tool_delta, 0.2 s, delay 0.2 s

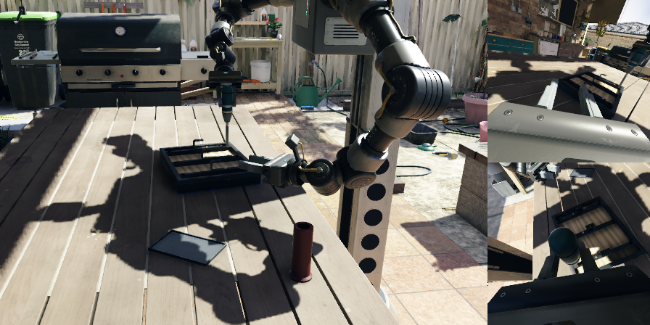R -50 349 1543, 10 64 -76, -99 0 -13, 36. L 19 412 1139, -85 2 53, 53 -1 85, 40. Base. Camera 543, 1 34 94, 100 -2 0

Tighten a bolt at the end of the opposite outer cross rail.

R503500497500500500490 L500501499500500500500 B500500500
